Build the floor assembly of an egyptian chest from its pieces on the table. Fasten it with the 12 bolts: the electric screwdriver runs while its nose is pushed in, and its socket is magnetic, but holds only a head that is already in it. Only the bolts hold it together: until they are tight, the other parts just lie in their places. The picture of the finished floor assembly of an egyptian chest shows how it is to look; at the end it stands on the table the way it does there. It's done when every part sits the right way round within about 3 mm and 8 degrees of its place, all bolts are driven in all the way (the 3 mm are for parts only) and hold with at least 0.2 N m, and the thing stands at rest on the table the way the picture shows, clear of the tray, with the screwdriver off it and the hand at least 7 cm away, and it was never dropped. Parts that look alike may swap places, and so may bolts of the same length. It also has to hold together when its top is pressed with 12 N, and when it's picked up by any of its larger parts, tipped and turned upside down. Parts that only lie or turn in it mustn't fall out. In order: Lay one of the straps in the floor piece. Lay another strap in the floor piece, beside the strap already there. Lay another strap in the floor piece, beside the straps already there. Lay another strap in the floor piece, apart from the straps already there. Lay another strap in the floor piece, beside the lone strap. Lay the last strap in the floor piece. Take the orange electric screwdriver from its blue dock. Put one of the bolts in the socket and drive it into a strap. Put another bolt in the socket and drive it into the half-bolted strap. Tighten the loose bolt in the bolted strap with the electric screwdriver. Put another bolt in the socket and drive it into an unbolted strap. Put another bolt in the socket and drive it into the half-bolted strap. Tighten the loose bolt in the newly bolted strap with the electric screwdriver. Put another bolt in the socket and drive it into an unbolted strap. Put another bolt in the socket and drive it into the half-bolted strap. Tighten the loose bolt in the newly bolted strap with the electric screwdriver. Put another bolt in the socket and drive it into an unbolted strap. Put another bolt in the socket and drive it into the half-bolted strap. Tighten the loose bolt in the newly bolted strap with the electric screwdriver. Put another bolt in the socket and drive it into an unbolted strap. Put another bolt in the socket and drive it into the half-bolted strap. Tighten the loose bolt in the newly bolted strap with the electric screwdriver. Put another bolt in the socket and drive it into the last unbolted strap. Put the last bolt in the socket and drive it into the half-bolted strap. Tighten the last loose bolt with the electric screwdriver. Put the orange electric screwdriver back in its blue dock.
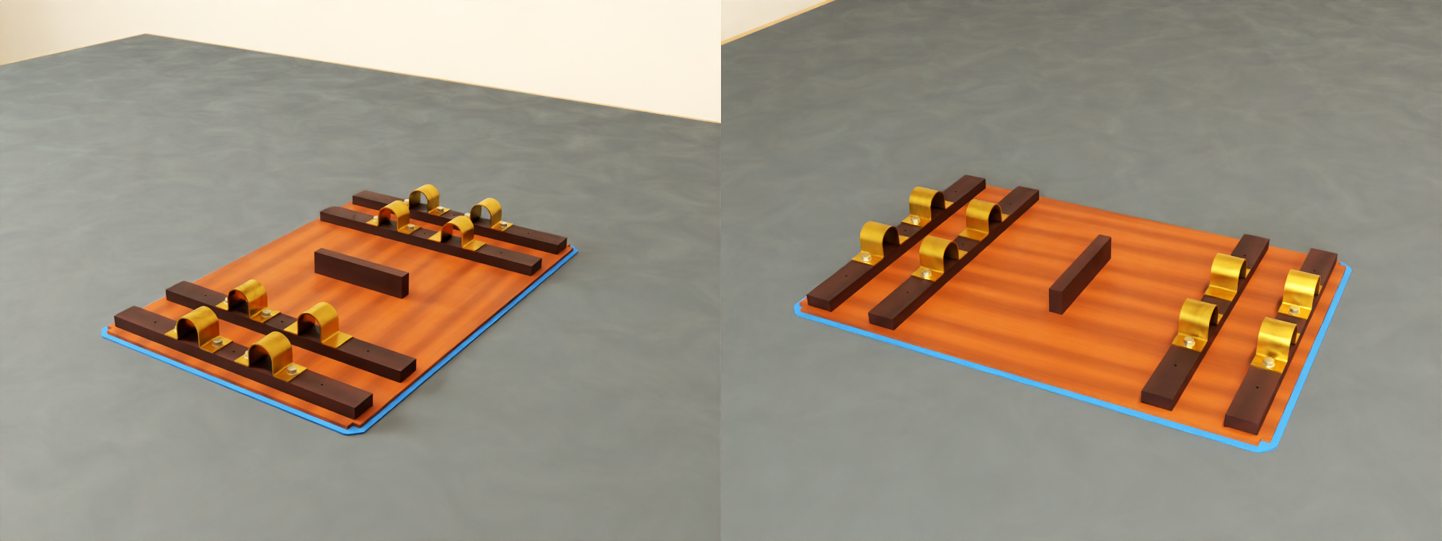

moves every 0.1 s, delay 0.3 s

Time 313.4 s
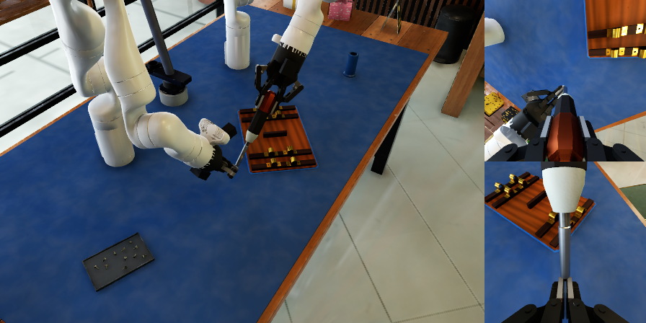C544 R493684440546577543568501426002e431550423 L514648460458582461590543494030e522551559

hold
hold
hold
hold
L501498500
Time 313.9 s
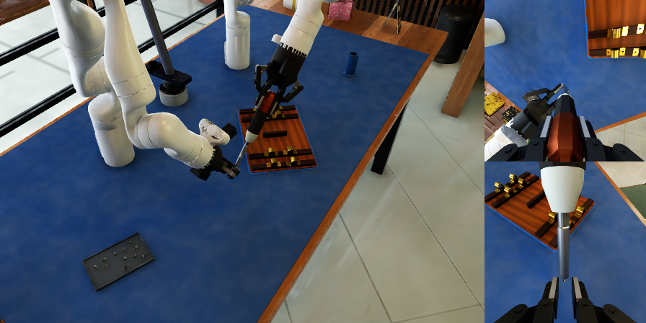C544 R493684440546577543568501426016e431550422 L514648460458582461590543494030e523551559

L502496501
R500499500 L503493502
R500498499 L505491503499503498500
R498496498 L506489504498506495500
R493495494499500500500 L505489505498512492500
R487494488498500501493 L503489504497517489500
R478494482496499503500 L502491504496523485500
